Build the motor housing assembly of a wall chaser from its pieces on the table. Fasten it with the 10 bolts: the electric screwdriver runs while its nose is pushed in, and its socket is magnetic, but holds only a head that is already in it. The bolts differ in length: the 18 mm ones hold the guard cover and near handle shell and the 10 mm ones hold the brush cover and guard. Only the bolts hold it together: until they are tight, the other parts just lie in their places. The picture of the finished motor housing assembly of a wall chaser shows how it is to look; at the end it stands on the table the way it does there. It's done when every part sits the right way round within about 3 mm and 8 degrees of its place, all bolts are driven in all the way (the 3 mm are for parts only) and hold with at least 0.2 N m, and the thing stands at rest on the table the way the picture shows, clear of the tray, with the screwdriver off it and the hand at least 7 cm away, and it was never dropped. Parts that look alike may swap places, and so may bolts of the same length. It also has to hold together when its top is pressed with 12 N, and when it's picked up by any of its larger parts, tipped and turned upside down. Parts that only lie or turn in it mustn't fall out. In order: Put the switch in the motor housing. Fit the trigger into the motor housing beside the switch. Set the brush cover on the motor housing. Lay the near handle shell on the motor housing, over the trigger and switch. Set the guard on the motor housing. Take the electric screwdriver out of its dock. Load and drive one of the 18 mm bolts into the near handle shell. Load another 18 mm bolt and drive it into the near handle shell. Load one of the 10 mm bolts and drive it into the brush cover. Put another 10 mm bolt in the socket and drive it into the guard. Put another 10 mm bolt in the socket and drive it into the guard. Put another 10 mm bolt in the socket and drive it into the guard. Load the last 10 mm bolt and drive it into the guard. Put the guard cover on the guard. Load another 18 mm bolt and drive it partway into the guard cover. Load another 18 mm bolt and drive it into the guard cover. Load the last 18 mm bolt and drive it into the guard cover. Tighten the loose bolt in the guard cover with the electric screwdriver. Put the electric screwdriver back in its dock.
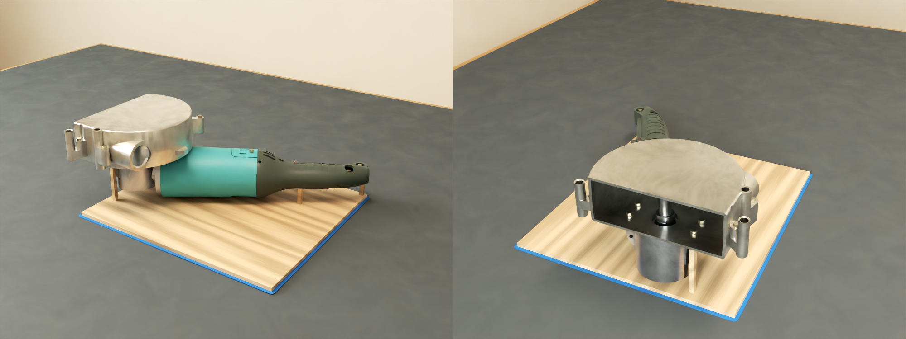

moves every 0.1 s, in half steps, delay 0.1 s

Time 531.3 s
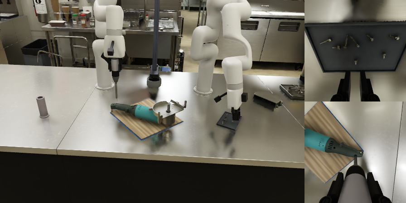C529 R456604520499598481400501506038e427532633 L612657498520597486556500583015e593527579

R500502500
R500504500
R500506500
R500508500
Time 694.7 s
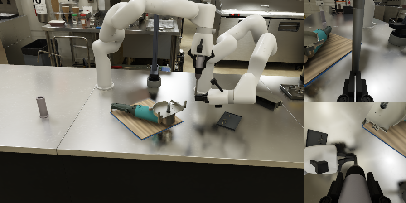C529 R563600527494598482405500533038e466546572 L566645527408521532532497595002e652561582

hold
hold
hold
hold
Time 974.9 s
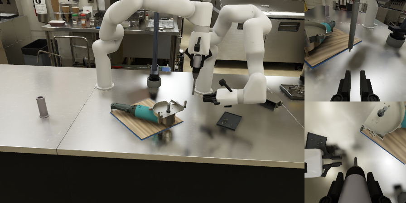C529 R556596521495598482404500528038e461541576 L577644522408525530525479595015e609539556

R447464449500492500500 L509502491527488480500
R445464448499490502500 L510502489529486480500
R444464445500490500500 L507502490529486480500
R446464446500492500500 L507502490528484482500
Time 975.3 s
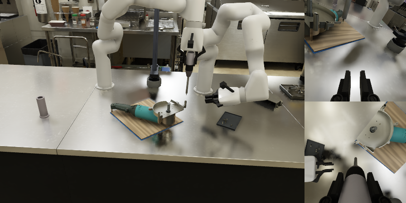C529 R544590510496598481402501522038e455538576 L579644520409532527512458590015e607537558

R446464446500490500500 L507502490527484480500
R446466446498490499500 L509504491529484480500
R446474446500492500500 L508502488526484481500
R445486448500490500500 L507502490526482481500
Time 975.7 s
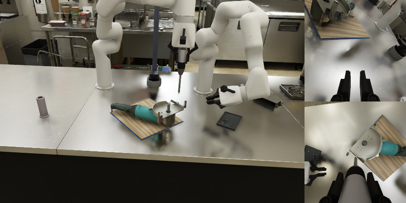C529 R533583499498598481401501515038e450536575 L580645518411539524495439579015e605536560

R446500446500490500500 L507502490526482481500
R449520450500492500500 L507502490527480484500
R457536456500494500500 L510502489527480484500
R471546469498494499500 L508502488525480483500
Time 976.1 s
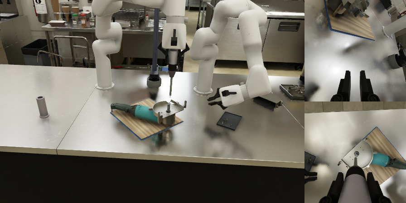C529 R522585488499598481400501509038e446535574 L582645516413546520476427564015e603534562

R478550476 L508502488525480483500
R487548490500498500500 L509502491525478483500
R494538495 L507502490525478483500
R498524499 L507502490525478483500
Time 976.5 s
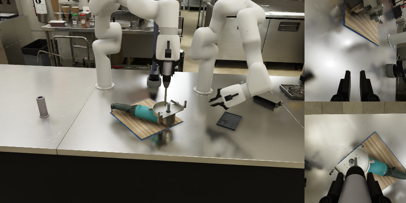C529 R518595484500598481400501506038e444535573 L584646514417553516459421545015e601533565

R498514499 L508502488525478485500
L508502488525476485500
R500498500 L509504491525474485500
L507502490522476486500
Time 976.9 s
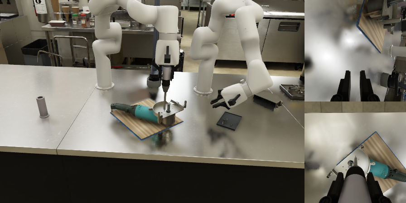C529 R518598484500598481400501506038e444535573 L585646511420559513444420521015e600531567

L510502489522474486500
L508502488524474487500
L509502491521476488500
L503500495512486493500
